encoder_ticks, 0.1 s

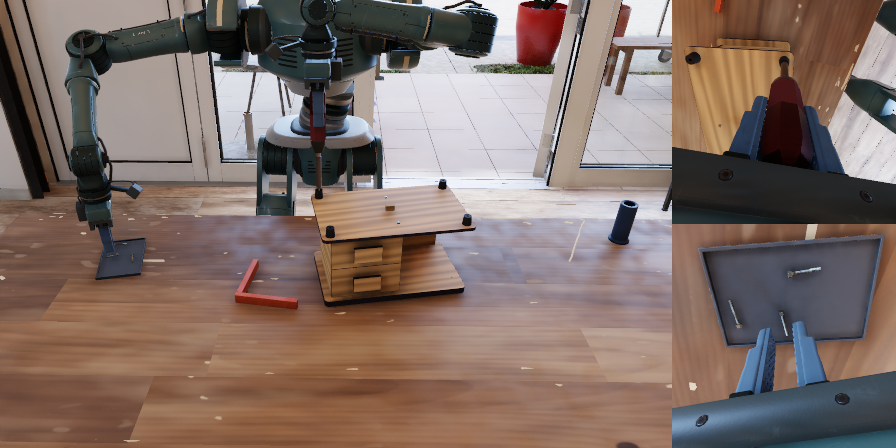R joints 71 76 -104 91 -96 58 -95, 385 -469 39, 0 0 -100, 93 37 0, 18. L joints 102 19 -81 103 -76 100 -5, 386 20 350, 0 0 -100, -100 0 0, 31. Torso joints 426. Base. Camera 1442 70 753, -85 -1 -53, -2 100 0
2858,2914,868,3084,960,2711,973,18,3203,2266,1122,3215,1178,3185,1995,31,426,0,0,2048

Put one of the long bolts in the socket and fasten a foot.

2859,2914,869,3084,961,2712,973,18,3198,2268,1118,3219,1172,3179,1995,0,425,0,0,2048
